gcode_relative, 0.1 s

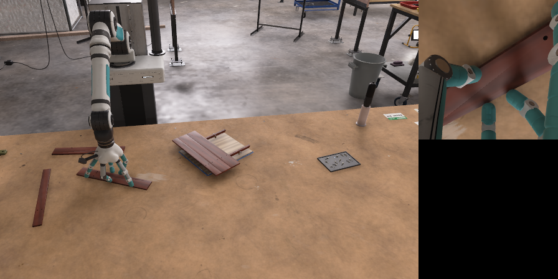R 696 -16 17, 0 0 -100, -92 40 0, 42, tips 0 -26 144, 97 -32 141, 18 26 146, -17 25 145, -94 -30 144. Base. Camera 1742 219 864, -82 12 -56, 14 99 0

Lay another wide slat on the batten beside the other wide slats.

G91 G1 X0.2 Y0.0 Z3.8 A0.0 B0.0 C0.0 S26.9
M100 (index) -4.1 1.5 3.4
